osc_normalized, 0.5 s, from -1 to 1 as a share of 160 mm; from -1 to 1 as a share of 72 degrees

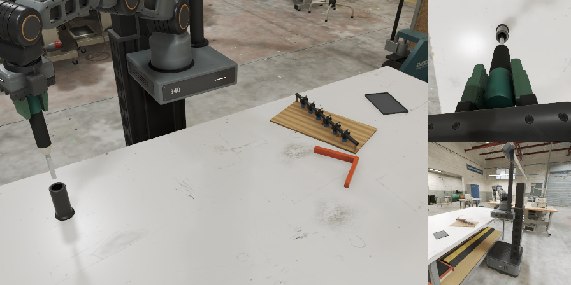R 424 -493 312, -16 -6 -99, -36 93 0, 31. Base. Camera 1267 -544 732, -71 42 -57, 51 86 -1

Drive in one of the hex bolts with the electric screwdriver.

[-0.014, 0.145, 0.022, 0.000, 0.000, -0.042, 1.00, 0.000, 0.000, 0.000]
